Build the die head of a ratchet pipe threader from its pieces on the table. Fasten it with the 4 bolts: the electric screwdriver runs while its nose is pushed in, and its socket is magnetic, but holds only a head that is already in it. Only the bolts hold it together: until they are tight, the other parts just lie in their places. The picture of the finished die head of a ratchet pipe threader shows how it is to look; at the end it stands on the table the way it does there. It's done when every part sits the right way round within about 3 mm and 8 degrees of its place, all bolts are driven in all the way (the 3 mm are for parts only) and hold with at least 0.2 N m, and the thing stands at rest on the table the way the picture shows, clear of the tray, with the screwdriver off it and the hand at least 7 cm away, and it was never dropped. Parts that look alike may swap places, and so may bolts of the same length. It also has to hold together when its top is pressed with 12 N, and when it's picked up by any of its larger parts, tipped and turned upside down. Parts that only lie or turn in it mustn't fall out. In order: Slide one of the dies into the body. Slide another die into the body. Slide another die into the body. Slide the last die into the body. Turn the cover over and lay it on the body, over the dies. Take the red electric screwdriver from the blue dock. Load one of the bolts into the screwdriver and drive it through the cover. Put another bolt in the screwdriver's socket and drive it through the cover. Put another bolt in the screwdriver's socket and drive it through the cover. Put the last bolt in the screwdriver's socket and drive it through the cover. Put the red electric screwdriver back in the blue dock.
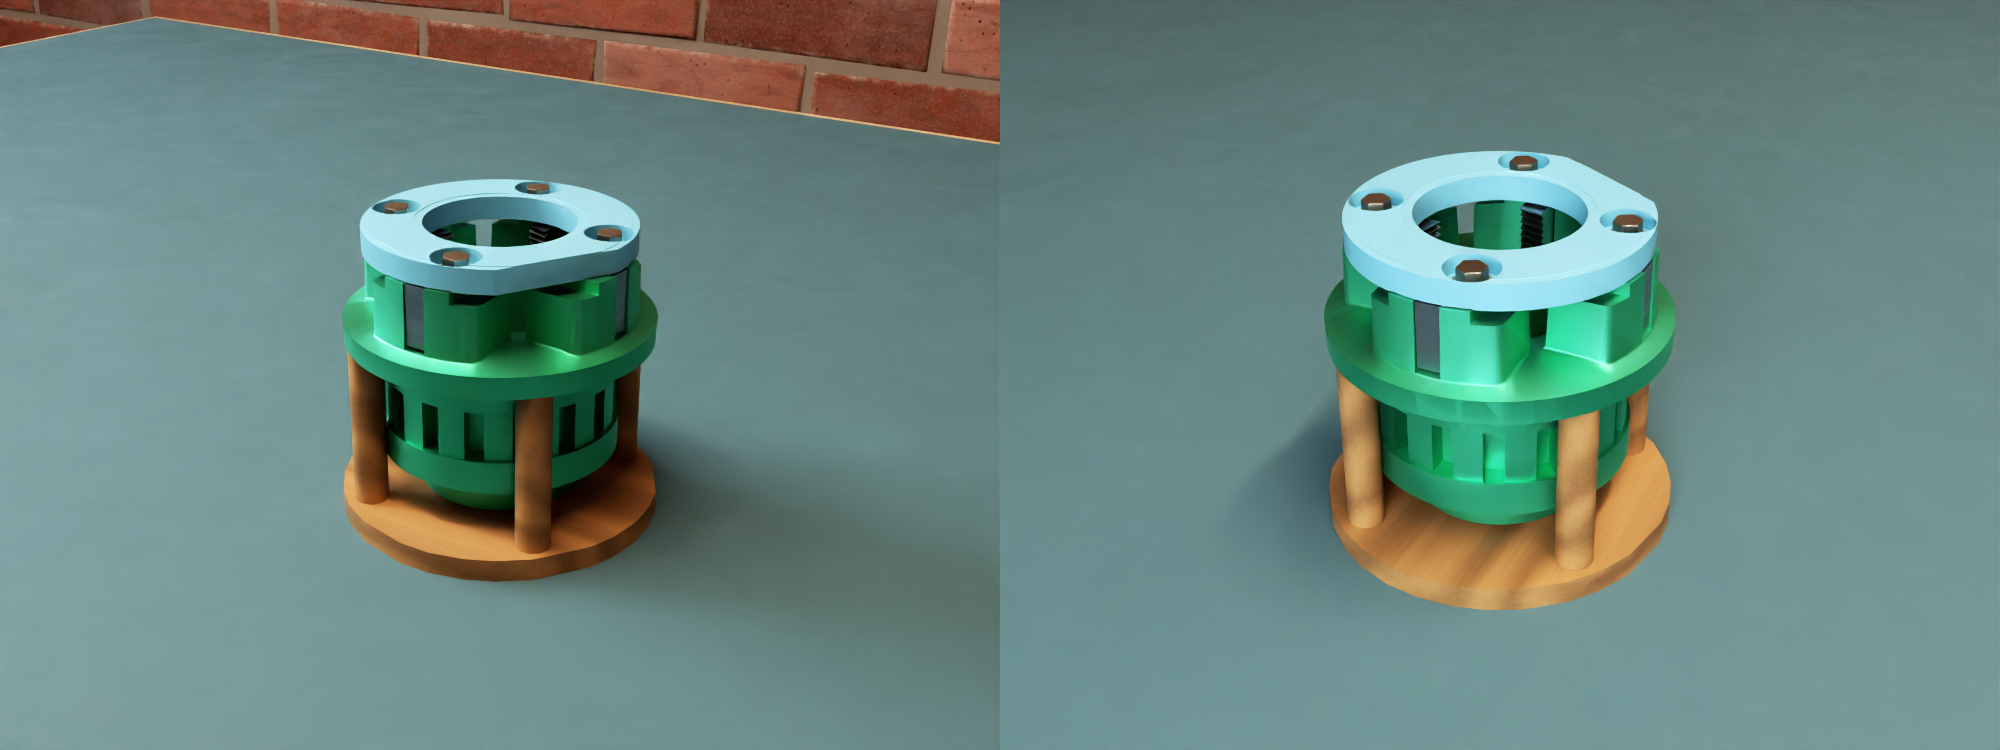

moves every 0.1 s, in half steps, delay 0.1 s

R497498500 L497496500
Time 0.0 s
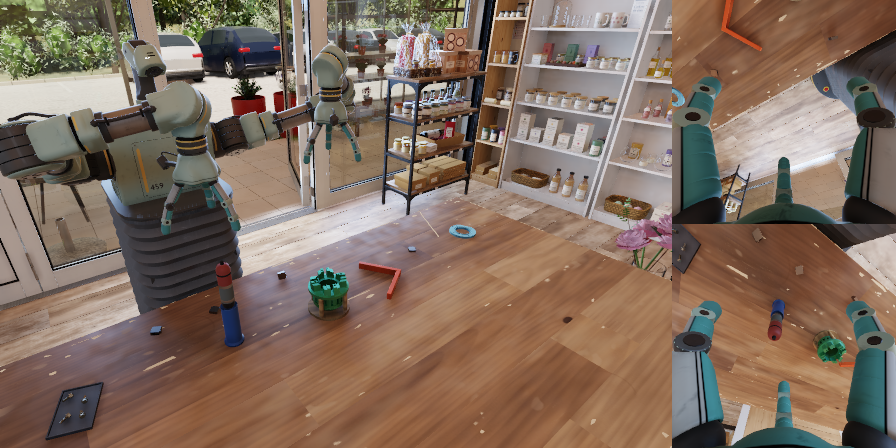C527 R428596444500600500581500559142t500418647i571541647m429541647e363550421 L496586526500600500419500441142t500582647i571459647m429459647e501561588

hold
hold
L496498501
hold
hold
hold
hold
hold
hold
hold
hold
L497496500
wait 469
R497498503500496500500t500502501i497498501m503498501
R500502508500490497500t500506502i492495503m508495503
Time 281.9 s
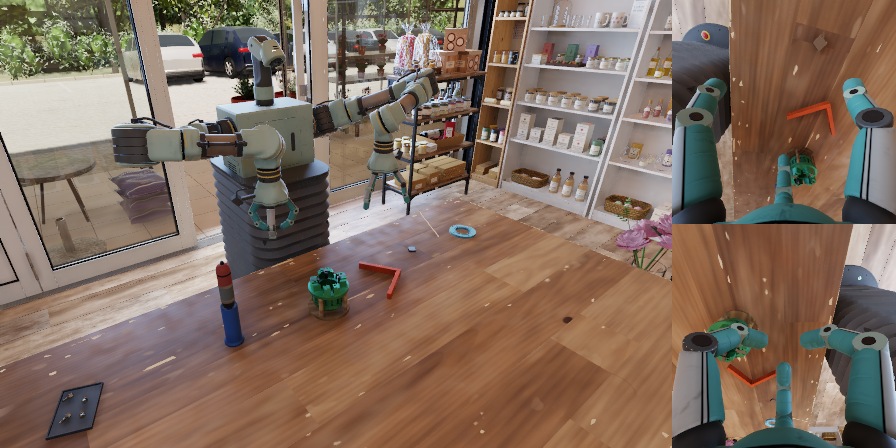C527 R458626482500600500491500600040t500472632i524514632m476514632e391560463 L535625538500600500598500481142t500580647i569460648m431460648e570549596

hold
Rt500499502i501500502m499501502
Rt500490509i509505509m491505509
Rt500472515i525514515m475514515
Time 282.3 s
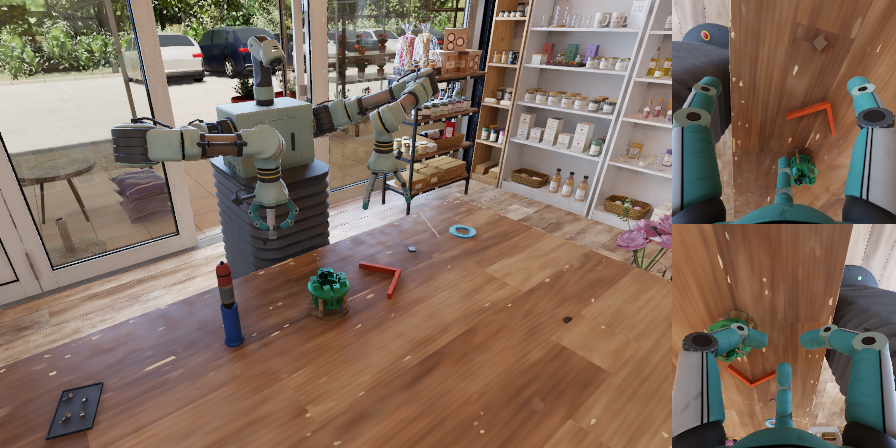C527 R458626482500600500491500600040t500472633i524514633m475514632e391560463 L535625538500600500598500481142t500583647i571459647m429459647e570549596

Rt500459512i538522512m462522512
Rt500461505i536521505m465520505
Rt500475499m478513499
Rt500487498i510506498m490506498
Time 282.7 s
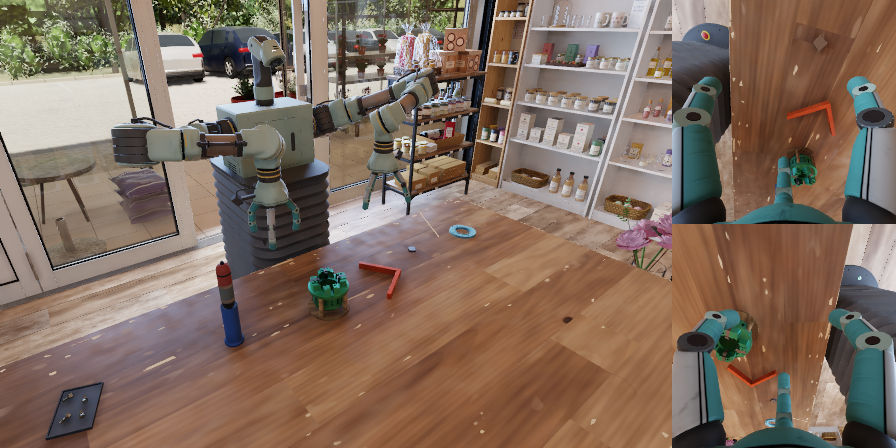C527 R458626482500600500491500600124t500431648i561535649m439535648e391560463 L535625538500600500598500481142t500583647i571459647m429459647e570549596

hold
hold
hold
hold
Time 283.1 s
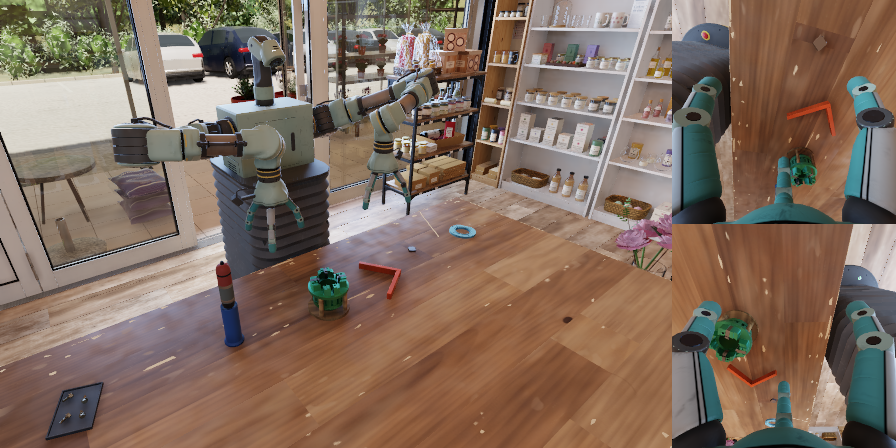C527 R458626482500600500491500600142t500418646i571541647m429541647e391560463 L535625538500600500598500481142t500583647i571459647m429459647e570549596

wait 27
Lt500498500i499501500m501501500
L503504503t500494502i493504503m507504502
L507510501500498500500t500488504i485508505m515509505
L516522501500496500500t500479504i473515505m527515505
L523530503500494500500t500481503i475515503m525514503
L531540502500492500500t500479501i473516499m528516499
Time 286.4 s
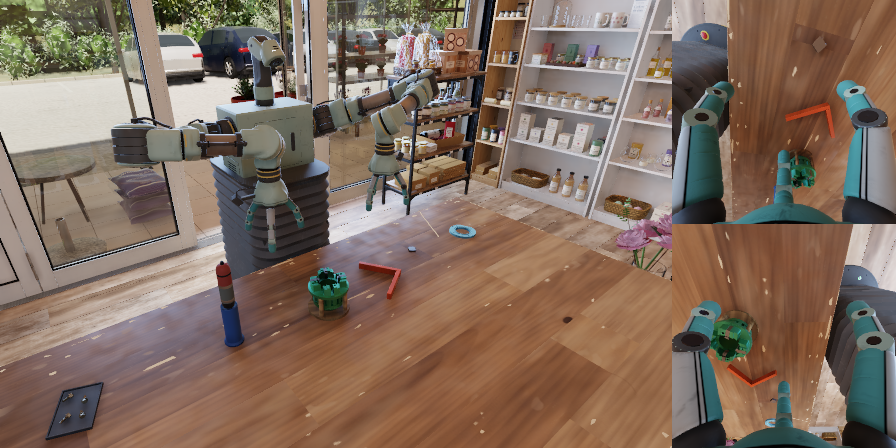C527 R458626482500600500491500600142t500418646i571541647m429541647e391560463 L536627538500600501598500482116t500569650i556468651m444468652e571551596

L537544502500492500500t500486499i483510497m517510497
L540548502500492500500t500486497i485509495m515509495
L540550502499492499500t500478491i482510488m517510488
L540550502499490499500t500507496i517490497m482490497
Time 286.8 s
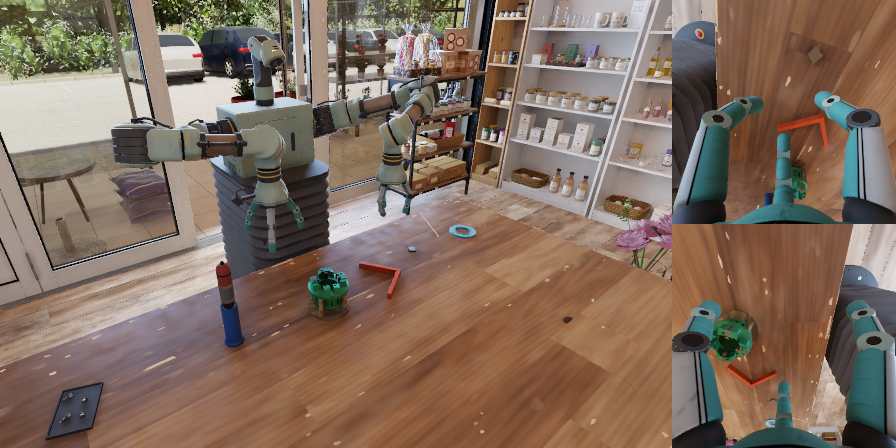C527 R458626482500600500491500600142t500418646i571541647m429541647e391560463 L543635538500600501599500487060t500546650i529483649m471483649e573556598

L541550501499490499500t500507499i517490501m483490501
L541550501500492500500m484491502
L540550502500492500500t500495497i498501494m502501494
L538550504499492499500t500495497i495503495m505503495
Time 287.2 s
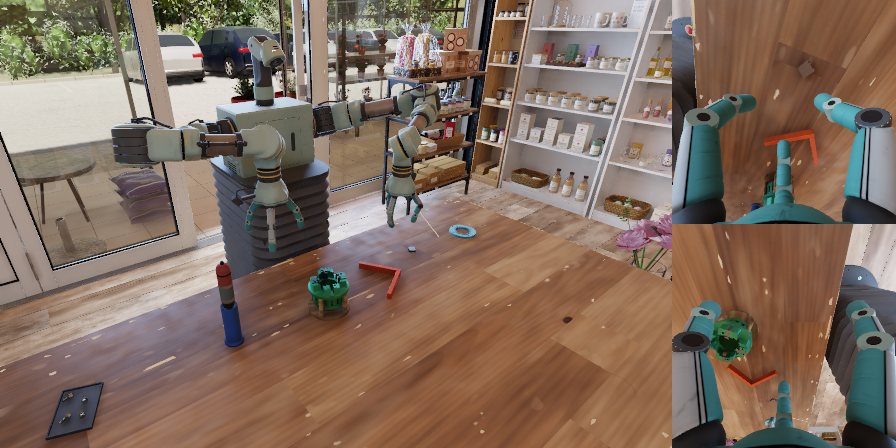C527 R458626482500600500491500600142t500418646i571541647m429541647e391560463 L550645538500600501600500493075t500547647i539478647m461478647e575563600

L538548504499492499500t500493494i492504490m507504491
L538548504499492499500t500491492i496502494
L535548504500492500500t500493492i493504492m507504492e504528499
L530548501500492500500t500491493i497502495m504502495
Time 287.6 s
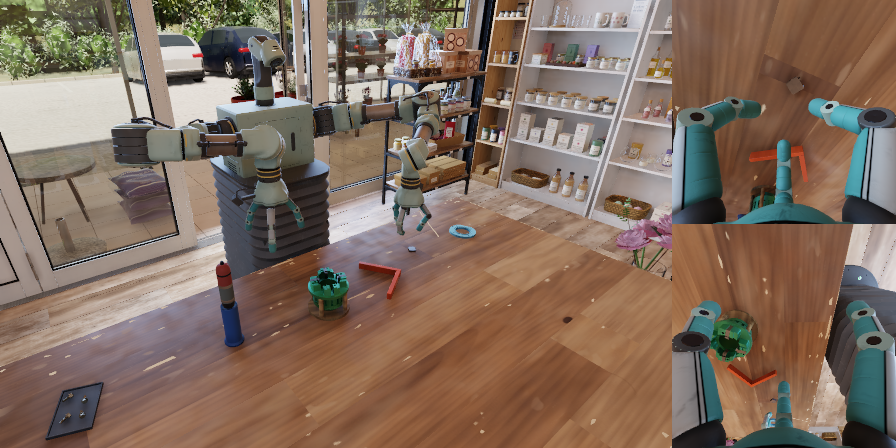C527 R458626482500600500491500600142t500418646i571541647m429541647e391560463 L558655538500600500600500498056t500537640i531482637m469482638e577569601

L524548501500494500500t500493496i497502497m504502497
L516542498499496499500i497502499m503502499
L507536501t500499501i498501499m502501499
L501524501t500502503i492505496m508505496
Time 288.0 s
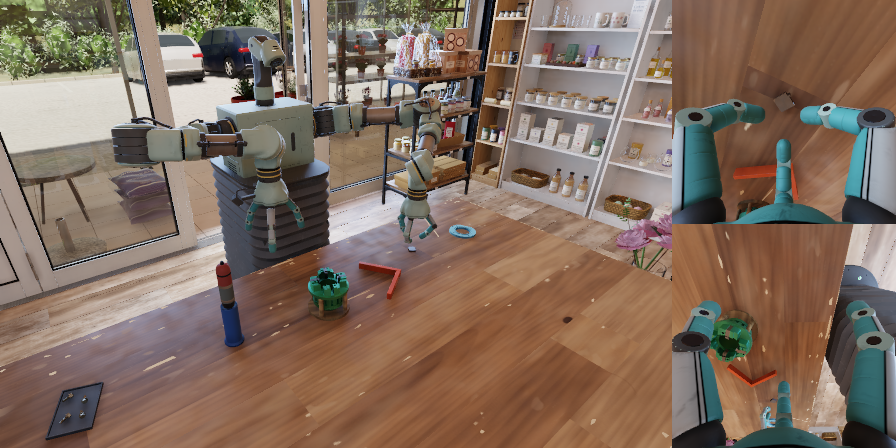C527 R458626482500600500491500600142t500418646i571541647m429541647e391560463 L563664538500600501600500502043t500528633i526485633m474485633e577574600

L499514501t500495498i484509491m516509491
Lt500486492i479512486m521512486
L499500501t500499498i505497504m495497504
Li512493508
